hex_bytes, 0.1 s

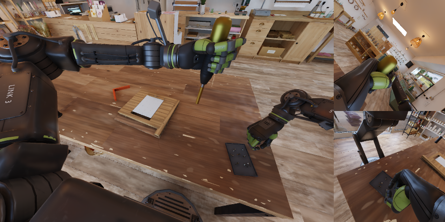R 387 456 208, 16 95 -28, -97 11 -20, 0, tips 18 37 106, 19 57 108, 7 44 74, -10 40 65, -21 39 59. L 141 91 229, 48 -6 -87, -86 14 -49, 0, tips 36 -65 102, 20 -35 72, 6 -34 72, -9 -29 69, -20 -28 68. Base. Head 17 47. Camera 542, 0 73 68, 100 0 0

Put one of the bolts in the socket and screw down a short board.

7F08008137CF7FB8DCFF9800800800800800800800800800800800800800800800800800800800800800FEB800800800800800800800800800800800800800800800800800800800800
